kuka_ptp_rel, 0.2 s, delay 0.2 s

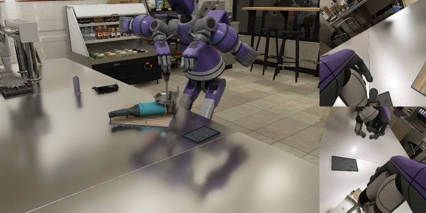R joints 128 9 -91 93 72 -60 48, 508 164 244, 0 5 -100, 72 69 4, 29, tips 15 24 124, 24 67 125, 6 68 125, -10 43 55. L joints 83 57 -25 104 58 -92 25, 560 330 261, 0 -1 -100, -100 0 0, 7, tips 18 -31 106, 18 -63 108, 6 -43 74, -10 -40 66. Torso joints 384. Base. Camera 1621 1036 572, -72 -60 -34, -63 78 -2

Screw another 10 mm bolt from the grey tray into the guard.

R: PTP_REL {A1 -0.13, A2 -0.18, A3 -0.03, A4 -0.37, A5 -0.04, A6 0.10, A7 -0.18}
R: GRIP(14.0)
